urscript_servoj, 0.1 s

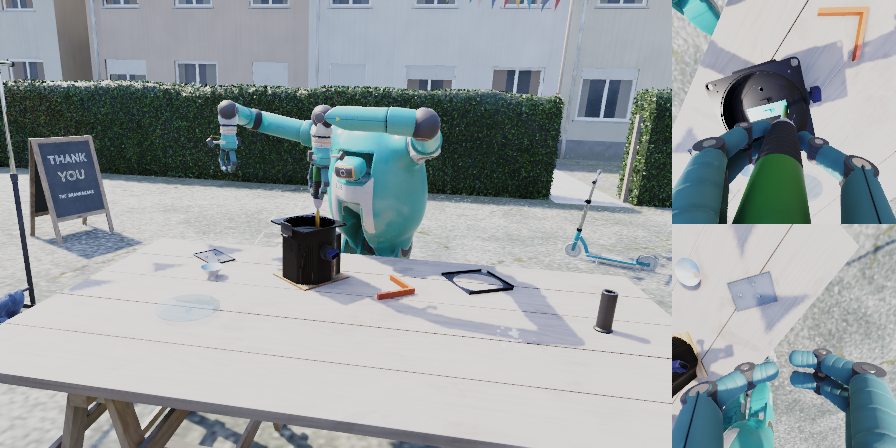R joints 69 91 -47 107 101 -98 144, 398 -388 300, 1 -1 -100, -31 -95 0, 10, tips 0 -14 129, 12 13 131, -12 13 131. L joints 102 55 -75 103 106 -87 -48, 431 103 298, -1 -6 -100, 46 89 -5, 26, tips 0 21 144, 12 -22 146, -12 -22 146. Torso joints 486. Base. Camera 1514 1064 587, -75 -61 -26, -64 77 3
servoj([1.2004, 1.5854, -0.8152, 1.8731, 1.7679, -1.7102, 2.5109]) # right
rq_move(235) # right
set_thumb([0.000, -0.014, 0.129]) # right
set_index([0.012, 0.013, 0.131]) # right
set_middle([-0.012, 0.013, 0.131]) # right
servoj([1.7810, 0.9608, -1.3167, 1.7922, 1.8472, -1.5270, -0.8339]) # left
rq_move(202) # left
set_thumb([0.000, 0.021, 0.144]) # left
set_index([0.012, -0.022, 0.146]) # left
set_middle([-0.012, -0.022, 0.146]) # left
set_torso([0.486])
set_base([0.000, 0.000, 0.0000])

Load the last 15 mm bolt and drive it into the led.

servoj([1.2017, 1.5859, -0.8143, 1.8728, 1.7684, -1.7110, 2.5112]) # right
set_thumb([0.000, -0.014, 0.130]) # right
set_middle([-0.012, 0.013, 0.130]) # right
servoj([1.7763, 0.9611, -1.3196, 1.7942, 1.8434, -1.5236, -0.8352]) # left
rq_move(233) # left
set_thumb([0.000, 0.001, 0.136]) # left
set_index([0.012, -0.007, 0.141]) # left
set_middle([-0.012, -0.006, 0.140]) # left
set_base([0.000, 0.000, -0.0001])
